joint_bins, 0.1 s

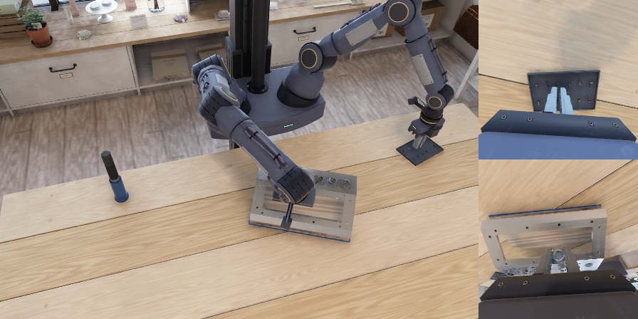R joints 0 68 29 41 -26 101 -129, 573 -78 131, -40 20 -89, -46 -89 1, 24. L joints 27 32 -16 96 -11 41 -24, 392 488 29, 0 0 -100, -15 99 1, 6. Torso joints 456. Base. Camera 1204 -411 1092, -64 17 -75, 27 96 -1

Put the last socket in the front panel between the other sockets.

124 110 129 159 115 104 144 1 128 128 128 128 128 128 128 18 128 128 128 128
